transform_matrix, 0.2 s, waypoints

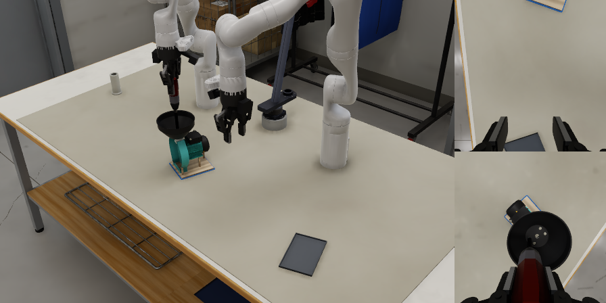R 444 -52 320, 0 2 -100, 87 50 1, 30. L 472 260 280, 0 0 -100, -100 0 0, 51. Camera 1416 1238 1095, -57 -61 -54, -71 70 -4
right matrix: -0.499 0.867 0.003 0.444 0.867 0.499 0.016 -0.052 0.012 0.011 -1.000 0.320; gripper: 0.030
left matrix: 0.000 -1.000 0.004 0.472 -1.000 0.000 0.005 0.260 -0.005 -0.004 -1.000 0.280; gripper: 0.051

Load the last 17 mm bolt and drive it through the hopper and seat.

right matrix: -0.499 0.867 0.004 0.444 0.867 0.499 0.016 -0.052 0.012 0.012 -1.000 0.321; gripper: 0.019
